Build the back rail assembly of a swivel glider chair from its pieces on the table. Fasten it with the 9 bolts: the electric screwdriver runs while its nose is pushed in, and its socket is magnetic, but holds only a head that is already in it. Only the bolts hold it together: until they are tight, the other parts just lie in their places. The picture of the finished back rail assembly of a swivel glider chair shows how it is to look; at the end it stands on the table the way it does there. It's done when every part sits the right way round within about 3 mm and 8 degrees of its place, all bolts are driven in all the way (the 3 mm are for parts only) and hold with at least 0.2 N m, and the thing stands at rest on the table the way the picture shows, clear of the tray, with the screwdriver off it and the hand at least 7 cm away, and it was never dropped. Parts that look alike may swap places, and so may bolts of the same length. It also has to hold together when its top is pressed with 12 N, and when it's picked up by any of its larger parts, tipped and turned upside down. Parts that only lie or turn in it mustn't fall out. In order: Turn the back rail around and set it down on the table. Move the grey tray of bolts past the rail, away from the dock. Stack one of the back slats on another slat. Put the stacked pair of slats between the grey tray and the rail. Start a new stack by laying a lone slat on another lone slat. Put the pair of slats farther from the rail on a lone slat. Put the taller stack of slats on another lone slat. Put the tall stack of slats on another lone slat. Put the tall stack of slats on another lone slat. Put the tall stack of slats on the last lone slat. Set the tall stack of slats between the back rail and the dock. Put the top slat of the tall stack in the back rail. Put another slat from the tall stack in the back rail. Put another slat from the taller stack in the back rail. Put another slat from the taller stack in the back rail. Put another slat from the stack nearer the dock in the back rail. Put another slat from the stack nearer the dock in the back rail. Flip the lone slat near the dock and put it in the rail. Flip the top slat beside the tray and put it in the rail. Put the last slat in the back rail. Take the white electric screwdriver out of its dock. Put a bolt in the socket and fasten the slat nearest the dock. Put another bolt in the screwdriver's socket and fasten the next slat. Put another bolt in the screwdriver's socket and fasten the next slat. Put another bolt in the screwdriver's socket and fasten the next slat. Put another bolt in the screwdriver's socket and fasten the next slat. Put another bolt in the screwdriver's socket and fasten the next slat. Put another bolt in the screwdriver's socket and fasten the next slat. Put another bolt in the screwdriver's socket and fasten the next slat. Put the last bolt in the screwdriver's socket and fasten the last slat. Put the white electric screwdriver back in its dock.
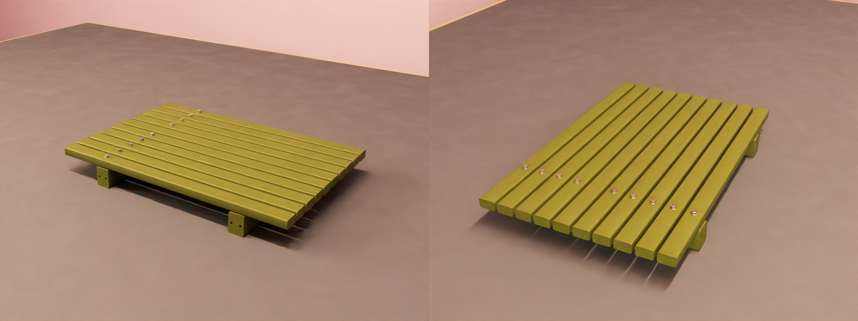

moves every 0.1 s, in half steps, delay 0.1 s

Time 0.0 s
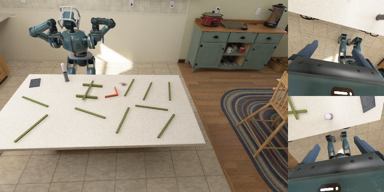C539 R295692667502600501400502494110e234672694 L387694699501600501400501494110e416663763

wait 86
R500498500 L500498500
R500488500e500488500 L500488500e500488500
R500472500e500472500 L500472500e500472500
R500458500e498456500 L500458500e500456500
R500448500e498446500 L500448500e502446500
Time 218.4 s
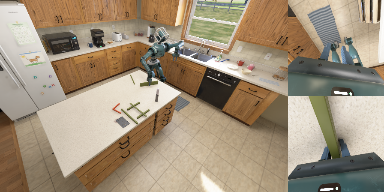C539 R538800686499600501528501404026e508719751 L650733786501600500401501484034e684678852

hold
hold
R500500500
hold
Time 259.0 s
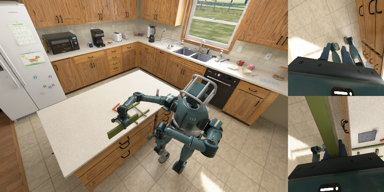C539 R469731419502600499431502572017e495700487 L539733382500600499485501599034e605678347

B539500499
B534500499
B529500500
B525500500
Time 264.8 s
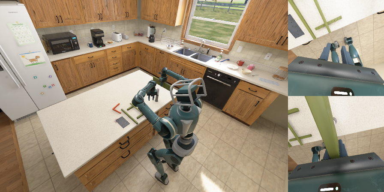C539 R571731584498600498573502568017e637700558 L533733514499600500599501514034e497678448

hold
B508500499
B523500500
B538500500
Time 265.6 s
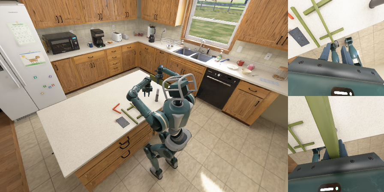C539 R559732600499600498574502567017e627700571 L519733531499600500599501513034e485678464

hold
hold
R502496499500500500500
R498498501
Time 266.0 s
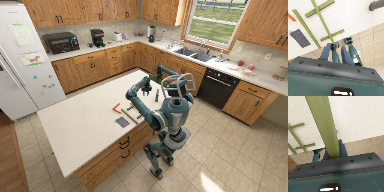C539 R558731601499600498574502567017e624700574 L519733532499600500599501513034e482678467

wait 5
R500498500
hold
hold
hold
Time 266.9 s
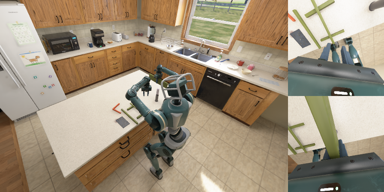C539 R558731602499600498574502567017e624700574 L518733532499600500599501513034e482678467

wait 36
R494496490 L492504494500498500500
R481498474 L478508484500494500500
R461498455e483484499 L455516470500488500500
R444496438500498500500 L435524456500484500500
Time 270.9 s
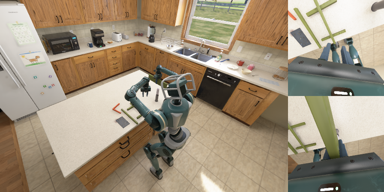C539 R555732598499600498574502567017e623701574 L515734530498600500599501516034e480678465

R435496424 L425530443500480500500
R431500420500498500500e449492496 L422532440500478500500
R435506424 L423530442500480500500e460512429
R440512430500498500500 L425530441499480498500
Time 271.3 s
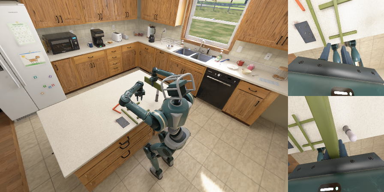C539 R540732581499600499573502568017e614698574 L499741518499600500595501531034e470682452

R451538447 L425530438499478498500
R470572468 L422534438498478501500
R483592480 L423532442498480501500e480518428
R487596482 L423532442500480500500
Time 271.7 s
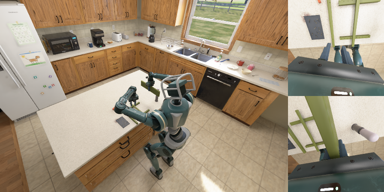C539 R531744571499600498573502568017e605701573 L482748504499600499589501546034e462686435

R486596483 L422532440500478500500
R487598485 L422532440498478501500
R488598486 L422532440498480501500e495520439
R490598488 L424532439500480500500
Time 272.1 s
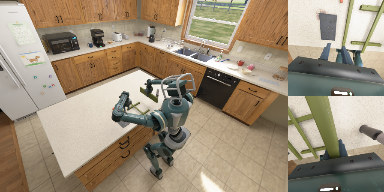C539 R528767568499600498573502569017e603712573 L465756491499600499580501560034e459692419

R492588488 L438526450500484500500
R496582490 L457520463498488501500
R499574498 L475510480498492501500
R500566503
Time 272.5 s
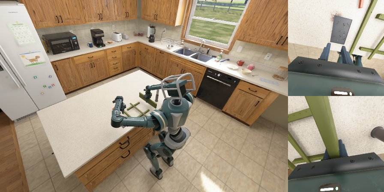C539 R526787565499600498573502569017e601721572 L453761481499600499573501568034e459696408

R500554503 L499500498
R500538500
R502524499
R500510500
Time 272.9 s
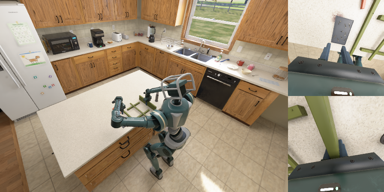C539 R526798566499600498573502569017e600728570 L452761481499600499572501569034e459696408

R500504500
R500500500500500500519
hold
hold
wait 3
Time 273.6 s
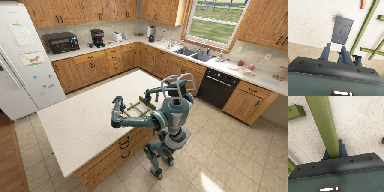C539 R526799566499600498573502569017e600729570 L452761481499600499572501569034e459696408

hold
hold
hold
R500494500
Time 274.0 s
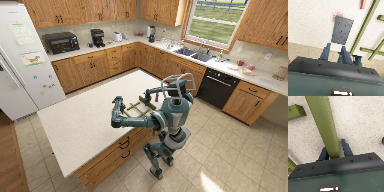C539 R526799566499600498573502569036e600729570 L452761481499600499572501569034e459696408

R501482502
R501462502
R500446500e505470509
R499434498 Le500496500
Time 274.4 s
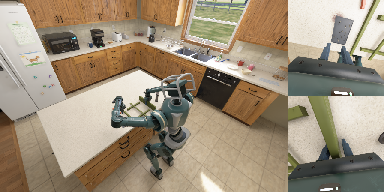C539 R527795566499600498573502569036e600727570 L452761481499600499572501569034e459696408

R500430497
R500430497
R500430494
R505424485
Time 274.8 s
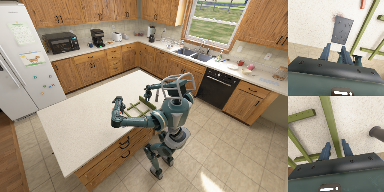C539 R527780566499600498573502569036e601719572 L452761481499600499572502569034e459696408

R514422470
R517422459
R519426455
R516438460
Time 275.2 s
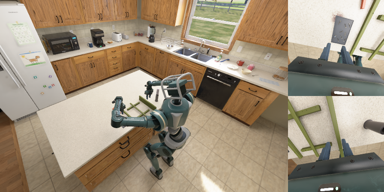C539 R529763560499600498573502569036e603712573 L452761481499600499572501569034e459696408

R513456473
R508476485
hold
hold
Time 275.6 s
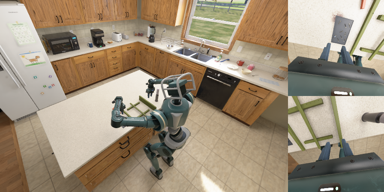C539 R532753553499600499573502569036e604708573 L452761481499600499572501569034e459696408

hold
hold
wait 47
R500500500500500500497
R501510502
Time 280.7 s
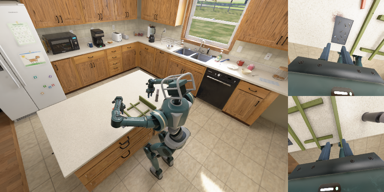C539 R532753553499600498573502569036e604708573 L452761481499600499572501569034e459696408

R505526503500500500496
R509552508e515518503
R515578511
R513588509
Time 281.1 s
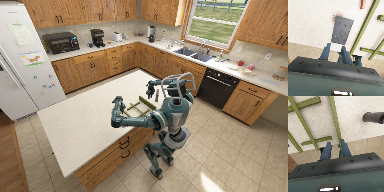C539 R533761554499600498573502568030e605710573 L452761481499600499572501569034e459695408

R512586508
R507570505
R503550503
R498532501500500500500
